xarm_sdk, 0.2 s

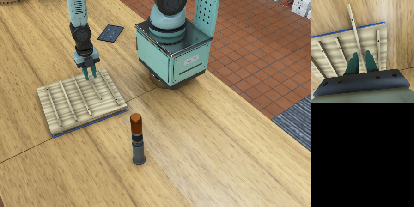R 327 -139 67, 0 0 -100, -99 13 0, 24. Camera 645 818 912, -39 -57 -73, -82 57 -1
arm.set_servo_cartesian([326.9, -138.6, 67.5, 179.9, -0.1, -97.7])
arm.set_gripper_position(214)

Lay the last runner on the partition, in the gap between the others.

arm.set_servo_cartesian([328.1, -139.5, 66.2, 179.9, 0.0, -97.7])
